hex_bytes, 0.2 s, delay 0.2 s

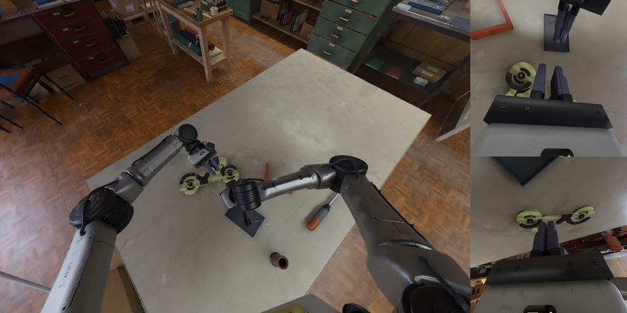R -20 612 165, -30 91 29, -84 -11 -53, 2. L -84 589 251, 59 59 -55, -68 -1 -73, 13. Base. Head -16 62. Camera 733, 0 88 47, 100 0 0

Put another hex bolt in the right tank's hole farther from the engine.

7D98017F580C7D874BFFF8978288907EC896807DC7800800800800800
